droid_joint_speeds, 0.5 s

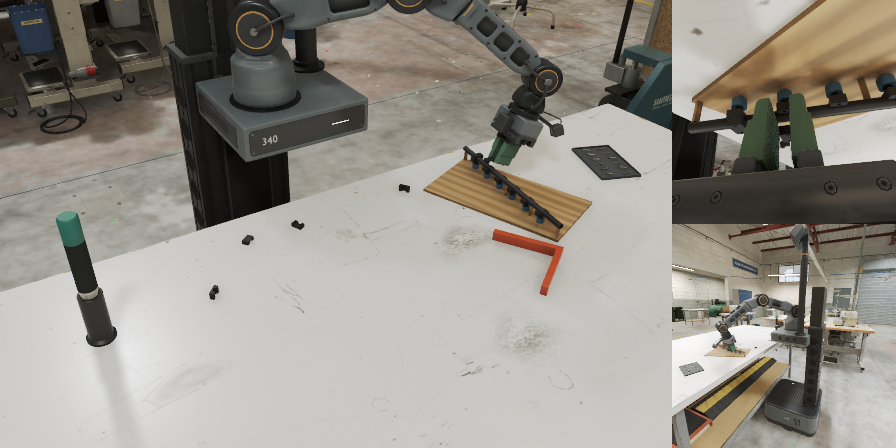R joints -55 68 61 -11 72 158, 390 409 56, -6 -37 -93, 99 -14 -1, 13. Torso joints 525. Base. Camera 1289 -524 732, -72 41 -57, 50 87 -1

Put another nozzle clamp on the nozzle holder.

[0.00, 0.05, -0.05, 0.00, 0.00, 0.00, 1.00, 0.000, 0.000, 0.000, 0.000]
